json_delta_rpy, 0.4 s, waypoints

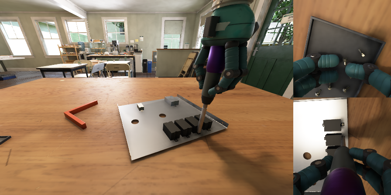R 436 -153 155, 2 -1 -100, -94 -35 -1, 20, tips 0 -19 145, 12 18 146, -12 18 147. L 368 440 9, 7 2 -100, -95 -32 -8, 8, tips 0 13 129, 12 -12 131, -12 -12 130. Base. Head 0 24. Camera 194 0 232, 91 0 -41, 0 -100 0

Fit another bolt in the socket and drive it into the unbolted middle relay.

{"right": {"position": {"x": 0.0, "y": 0.1, "z": 1.2}, "grip": 0.04, "thumb": {"thumb_x": 0.0, "thumb_y": 31.7, "thumb_z": -16.8}, "index": {"index_x": 0.0, "index_y": -23.2, "index_z": -10.2}, "middle": {"middle_x": 0.0, "middle_y": -26.5, "middle_z": -11.3}}, "left": {"position": {"x": 0.2, "y": -1.0, "z": -4.0}, "thumb": {"thumb_x": 0.0, "thumb_y": 0.4, "thumb_z": 0.3}, "index": {"index_x": 0.0, "index_y": 0.1, "index_z": 0.1}, "middle": {"middle_x": 0.0, "middle_y": 0.1, "middle_z": 0.1}}, "head": {"pan": 0.0, "tilt": 0.1}}
